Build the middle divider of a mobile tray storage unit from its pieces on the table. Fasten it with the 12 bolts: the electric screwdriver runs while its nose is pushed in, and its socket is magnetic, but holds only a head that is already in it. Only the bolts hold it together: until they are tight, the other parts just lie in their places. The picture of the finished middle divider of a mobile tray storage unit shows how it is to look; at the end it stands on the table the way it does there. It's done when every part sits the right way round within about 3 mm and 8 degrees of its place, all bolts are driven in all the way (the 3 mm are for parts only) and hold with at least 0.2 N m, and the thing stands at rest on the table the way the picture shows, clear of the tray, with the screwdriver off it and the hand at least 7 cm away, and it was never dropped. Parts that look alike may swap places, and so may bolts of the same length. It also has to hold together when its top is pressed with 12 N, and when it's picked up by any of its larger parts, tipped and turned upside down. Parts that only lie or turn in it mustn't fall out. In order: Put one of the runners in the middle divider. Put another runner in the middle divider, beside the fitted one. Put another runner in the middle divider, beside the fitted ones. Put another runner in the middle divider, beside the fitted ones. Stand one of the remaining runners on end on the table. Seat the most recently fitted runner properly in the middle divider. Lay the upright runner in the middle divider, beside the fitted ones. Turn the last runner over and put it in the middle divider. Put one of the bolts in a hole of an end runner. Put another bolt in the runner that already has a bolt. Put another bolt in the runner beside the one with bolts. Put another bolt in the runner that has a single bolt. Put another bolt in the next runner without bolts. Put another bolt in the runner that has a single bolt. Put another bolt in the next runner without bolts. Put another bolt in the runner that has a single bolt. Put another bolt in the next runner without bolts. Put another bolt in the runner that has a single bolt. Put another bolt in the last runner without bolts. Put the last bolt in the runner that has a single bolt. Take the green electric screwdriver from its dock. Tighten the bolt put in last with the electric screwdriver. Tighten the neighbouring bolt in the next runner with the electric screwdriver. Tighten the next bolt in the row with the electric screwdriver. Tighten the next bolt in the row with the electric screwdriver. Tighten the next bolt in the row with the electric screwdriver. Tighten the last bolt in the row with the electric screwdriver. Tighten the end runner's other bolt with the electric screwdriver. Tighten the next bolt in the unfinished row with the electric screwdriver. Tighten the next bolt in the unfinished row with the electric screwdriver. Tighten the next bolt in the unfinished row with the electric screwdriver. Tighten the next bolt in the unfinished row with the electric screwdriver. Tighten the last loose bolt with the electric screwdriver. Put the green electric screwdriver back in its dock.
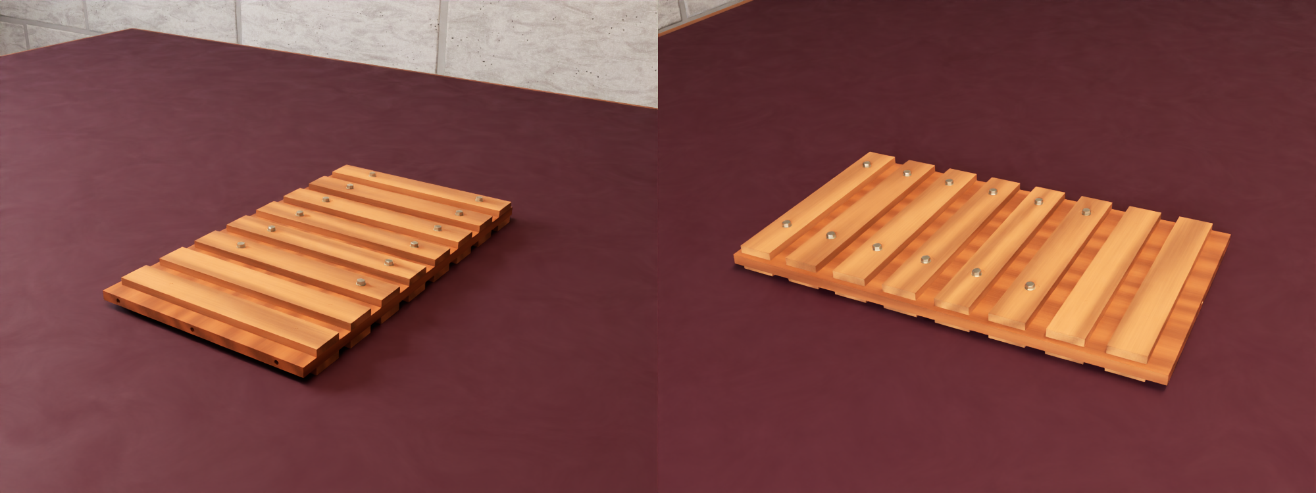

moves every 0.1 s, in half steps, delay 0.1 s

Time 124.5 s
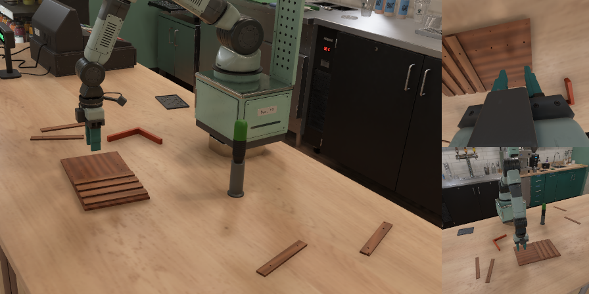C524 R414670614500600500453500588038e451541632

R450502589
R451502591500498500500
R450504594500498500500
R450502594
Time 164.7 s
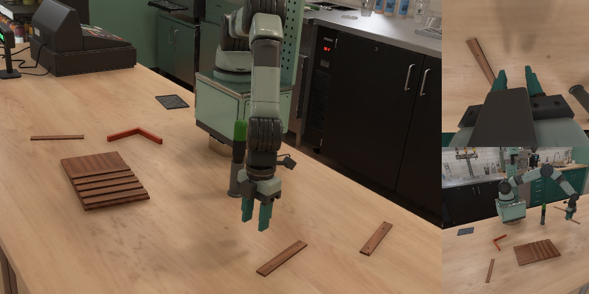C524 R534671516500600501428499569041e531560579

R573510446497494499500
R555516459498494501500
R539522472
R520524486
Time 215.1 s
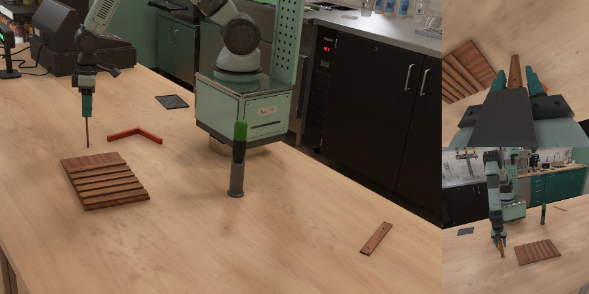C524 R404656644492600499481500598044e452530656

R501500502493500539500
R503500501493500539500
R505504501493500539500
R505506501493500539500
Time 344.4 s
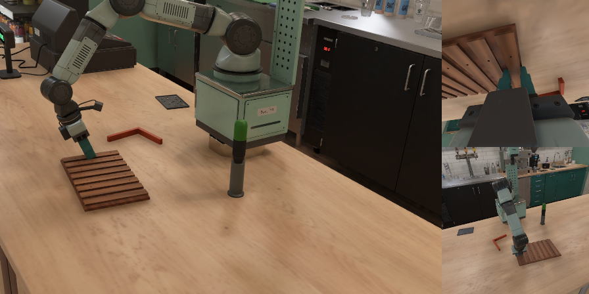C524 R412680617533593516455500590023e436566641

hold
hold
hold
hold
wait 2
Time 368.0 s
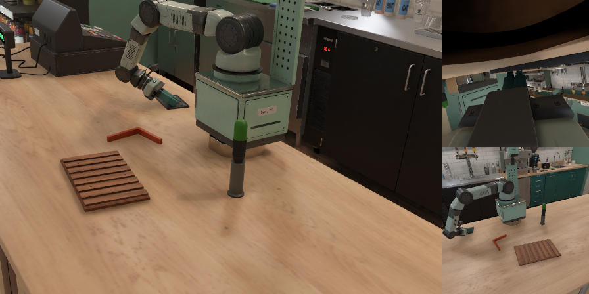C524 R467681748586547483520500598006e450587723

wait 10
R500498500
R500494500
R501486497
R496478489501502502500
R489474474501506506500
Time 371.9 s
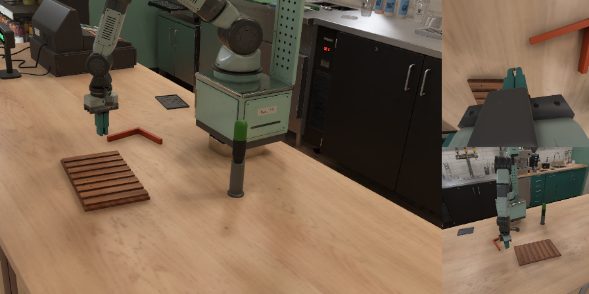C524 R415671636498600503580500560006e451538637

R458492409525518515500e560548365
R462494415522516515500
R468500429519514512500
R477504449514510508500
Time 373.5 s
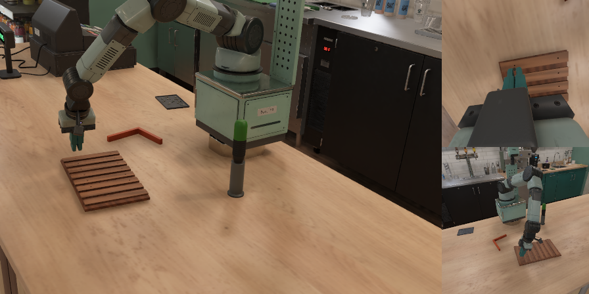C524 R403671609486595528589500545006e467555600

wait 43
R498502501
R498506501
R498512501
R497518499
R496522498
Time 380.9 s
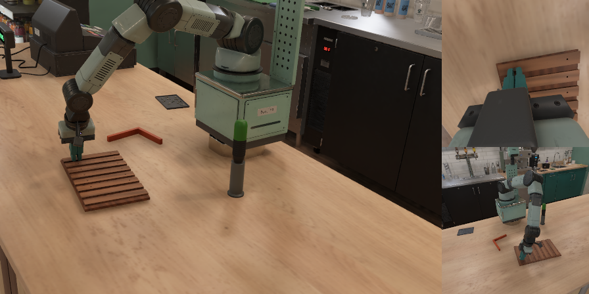C524 R402679609486595528589500545006e464562599

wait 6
R500502500
R500504500500500500514
R500504500500500500505
hold
hold
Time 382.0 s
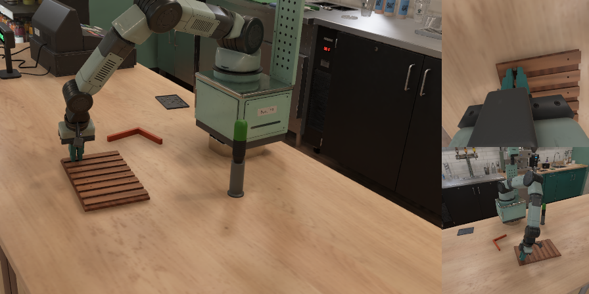C524 R402679609486595528589500545016e464562599

hold
hold
hold
hold
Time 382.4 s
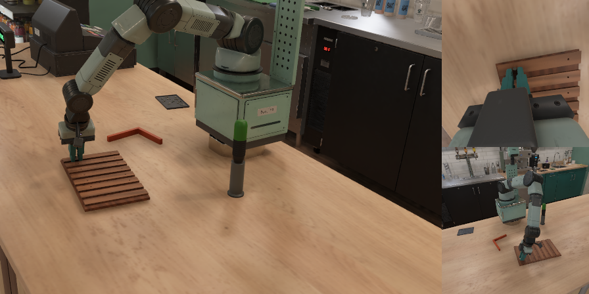C524 R402679609486595528589500545011e464562599

hold
hold
hold
hold
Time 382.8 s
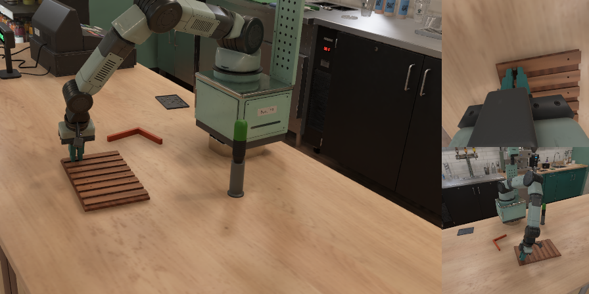C524 R402679609486595528589500545011e464562599

hold
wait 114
R500496500
R500492500
R502484503
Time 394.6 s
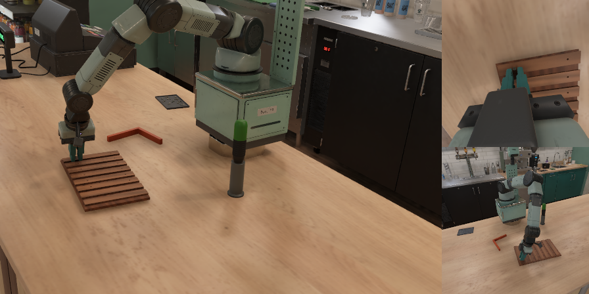C524 R402679609486595528589500545011e464562599

R506478510497502499500
R512476525494506497500
R522480545490510494500
R530486564484512493500
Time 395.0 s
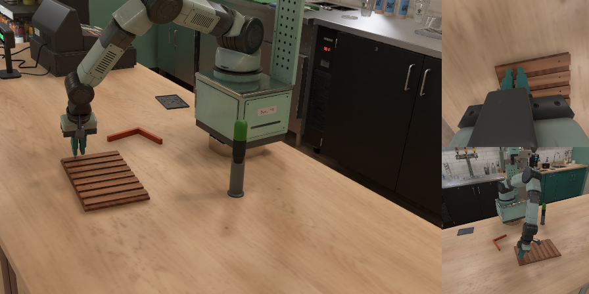C524 R404675613488596526591500542011e464557601

R537492580481516490500
R541498587478518490500
R544500592476518491500
R547500593475518493500
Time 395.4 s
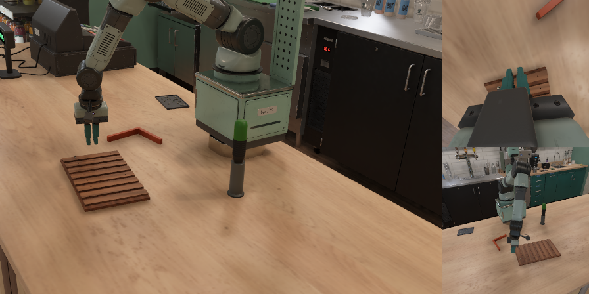C524 R412674629496599513595500532011e457546616

R545498594475518493500
R541498594475518493500
R539500600474520495500
R540500597474520495500
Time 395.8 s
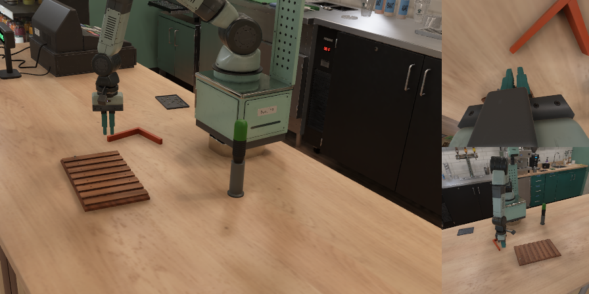C524 R421673649500600496598501520011e448538646

R542500596474518495500
R542498596475518496500
R541498594476520498500
R539498595474520499500
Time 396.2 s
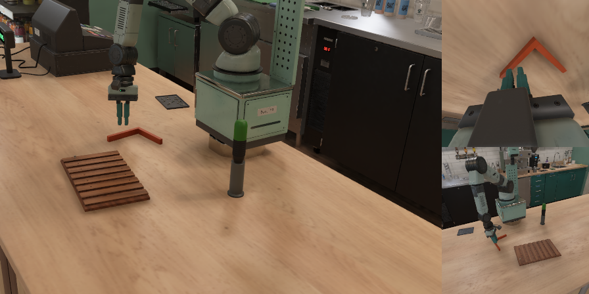C524 R429673668501597478600500506011e448537683

R541498594474520499500
R542498596472520500503
R540500592473518502500
R540500597474518503500e589530613
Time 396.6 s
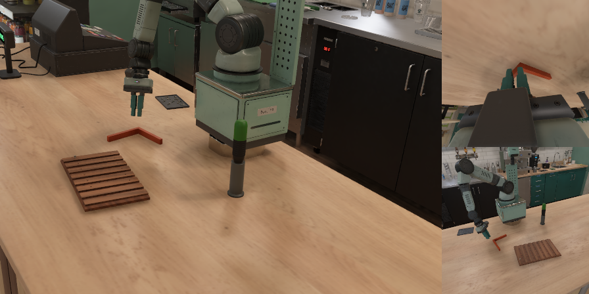C524 R438673688497592460600500492011e461540714

R535496595476518502500
R536494597474520503496
R536496594475518505500
R537500596475518505500
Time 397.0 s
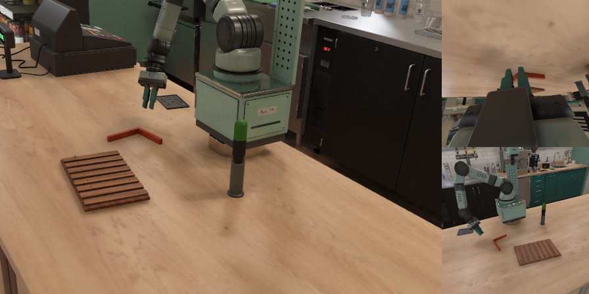C524 R445672707488583445598500479010e479546734

R536500594475518505500e577544557
R537500596476520507500
R539500602476520510500
R538502601476518510500
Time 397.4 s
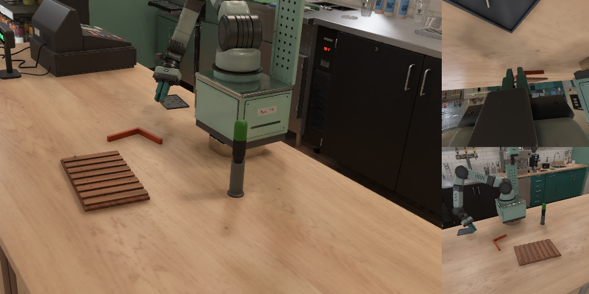C524 R453671727476571434594500466010e495555746

R536504597477518509500
R534508594478518510500
R535508593478518510500
R532510583481516511500
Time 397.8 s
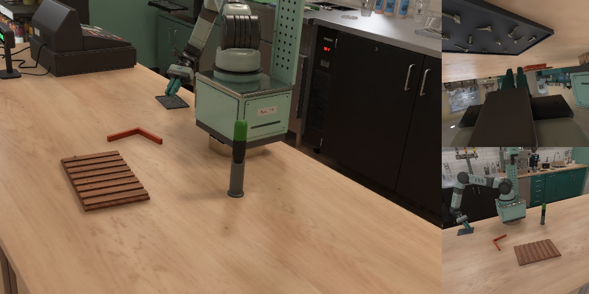C524 R460672748463558427589500454010e507568753

R523512568484514509500
R514514548490510506500
R507512528493506504500
R505508513
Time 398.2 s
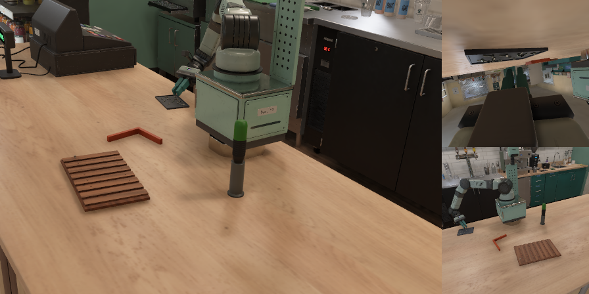C524 R465675761453548426585500447010e513583757

R502504503
hold
hold
hold
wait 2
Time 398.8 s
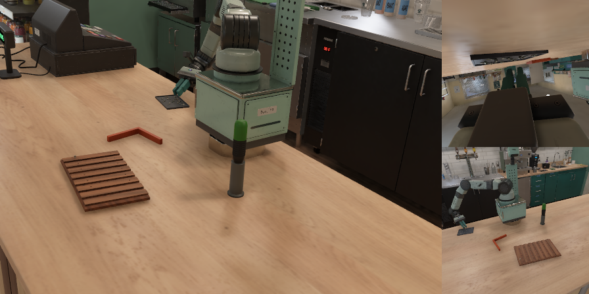C524 R465675761453547425584500446010e514585757

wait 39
R497502495
R494504490
R488506479
R484506472
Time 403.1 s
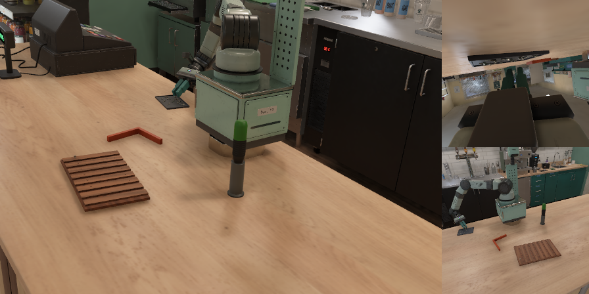C524 R465676760453547426584500446010e514585757

R480508465
R478510462e497494499
R481510467500498500500
R486512476
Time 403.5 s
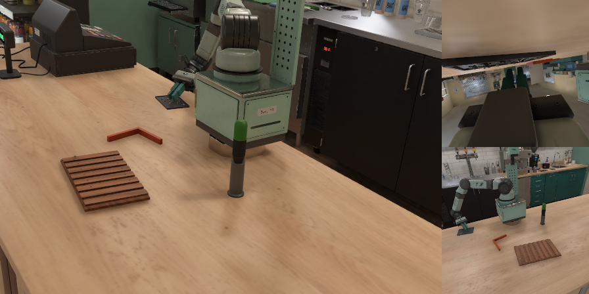C524 R460678753453547425584500446010e512583756

R489512485
R495512491
R498508497
R500506500
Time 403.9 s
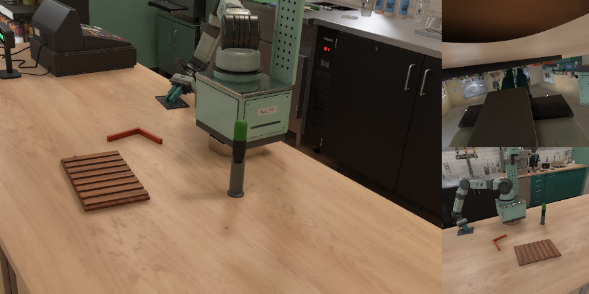C524 R459680750453547425585500447010e511584756

R500506500
hold
hold
R500500500500500500490
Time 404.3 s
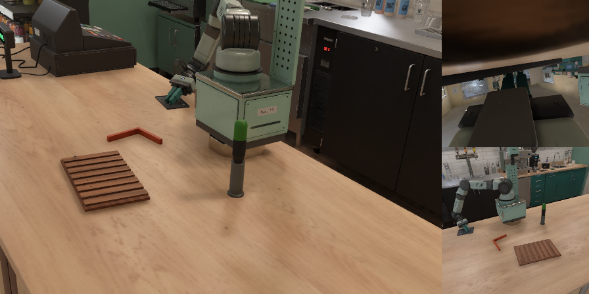C524 R459681750453547425585500447010e511585756

hold
hold
hold
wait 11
R500494500
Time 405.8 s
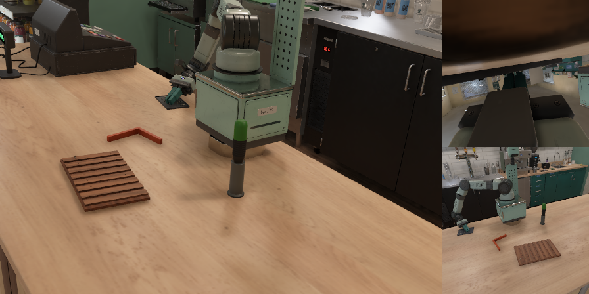C524 R459681750453547425585500447006e511585756

R496486498
R493478492502498499500
R488474479507496496500
R478472462512490493500
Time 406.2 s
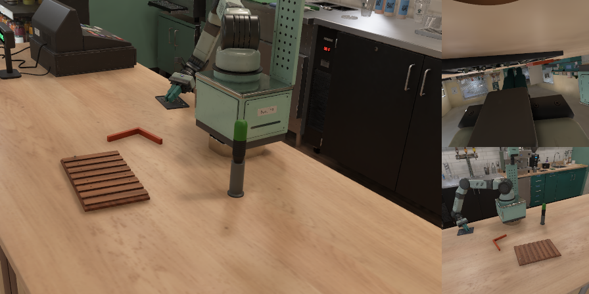C524 R458678749454548425585500448006e511583756

R470474444516486491500
R460480424522482490500
R455486411525480488500
R449490409528478488500
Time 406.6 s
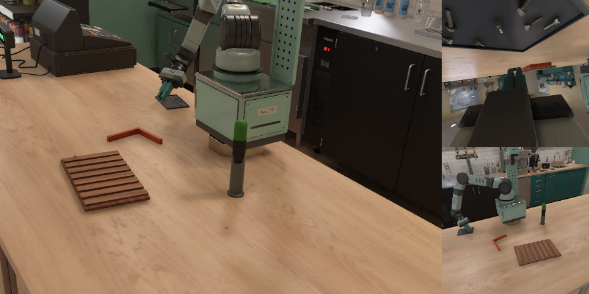C524 R451673736465560428590501457006e503569753

R450494411530476487500e422436453
R451498408531476489500
R454502404532476491500
R459502401530476492500
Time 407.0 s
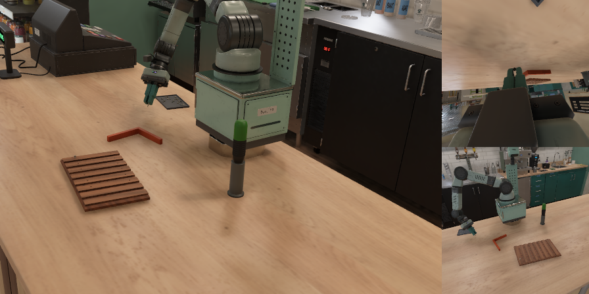C524 R441673717482576438596500472006e487555743

R462502402531476494500
R463502401532478495500
R468504401532478495500
R471500399533476497500
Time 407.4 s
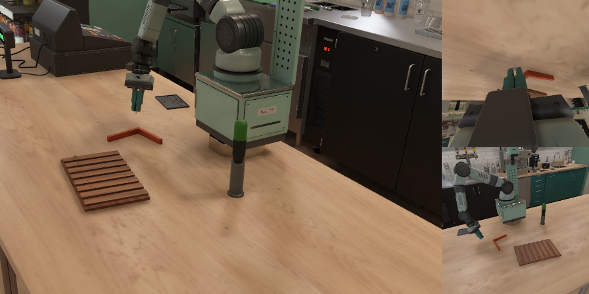C524 R433673697495589455599500489006e468546726

R477496400532476500500
R480494398533476501500
R483494403533478501500
R487490401532478502500
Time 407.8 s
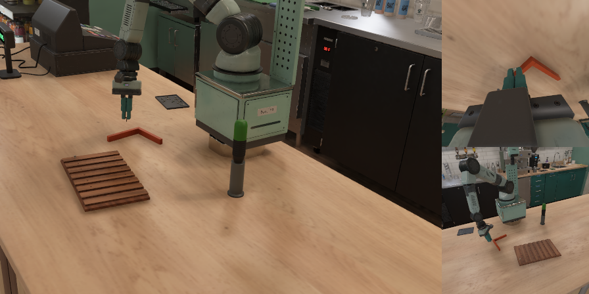C524 R428673676501597476600500506006e453538698

R491490401530478503500
R493490397530478503500
R495492396531478505500e521494310
R497492400530478508500
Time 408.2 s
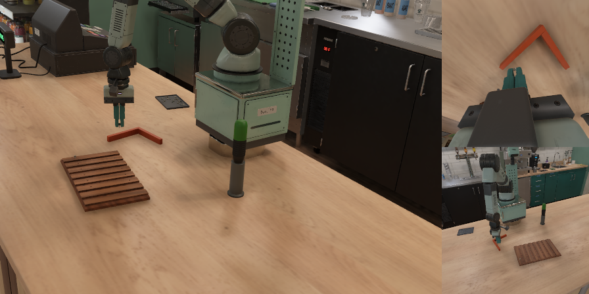C524 R427671656501600498598500521006e449534660

R502494400528478509500
R503496399528478509500e574520329
R504496400527478510500
R504500412524480509500
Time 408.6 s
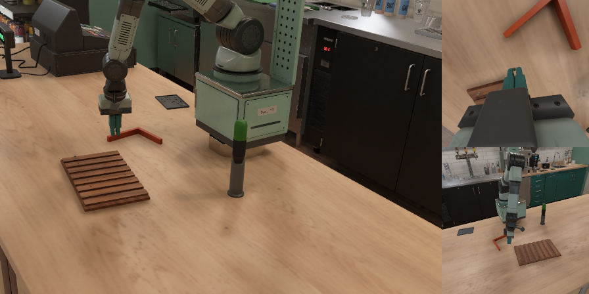C524 R427670635493598518593500536006e459536625

R504504431518484508500
R503508457511490507500
R502508476
R501506490503498501500
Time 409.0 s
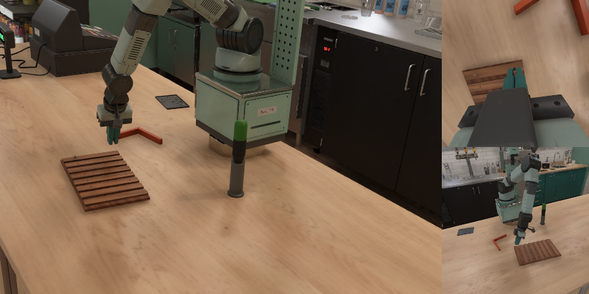C524 R427670623486595528590500545006e473542603

hold
hold
hold
hold
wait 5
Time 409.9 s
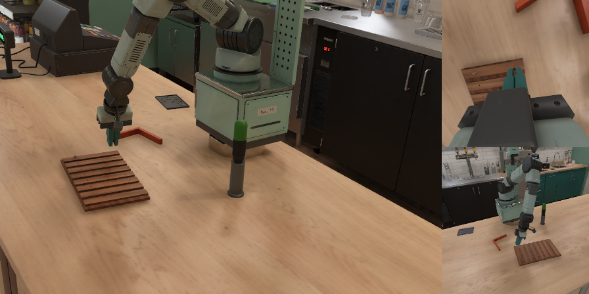C524 R428671622486595528589500545006e474543602

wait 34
R500502500
R500506500
R497512499
R497518499
R497522499
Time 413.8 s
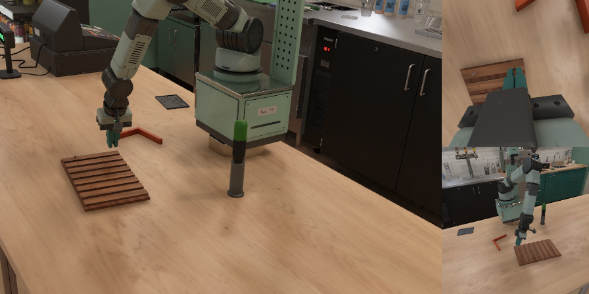C524 R427673622486595528589500545006e474544601

R497524499
R497522499
R500518500
R500512500
